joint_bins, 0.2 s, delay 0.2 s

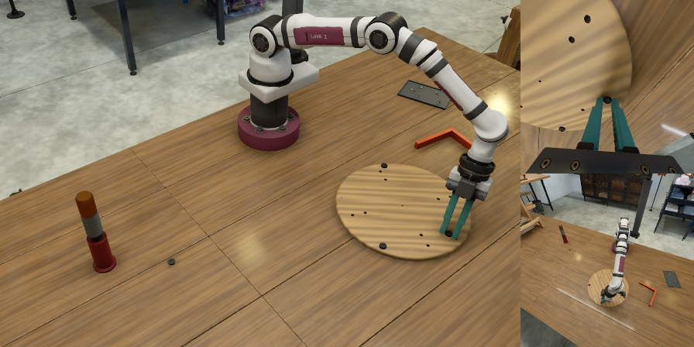R joints -16 66 57 -40 68 79, 543 82 26, 11 -29 -95, 94 34 0, 15. Camera 895 -709 867, -59 45 -67, 60 80 1

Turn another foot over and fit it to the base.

129 134 114 127 137 121 40
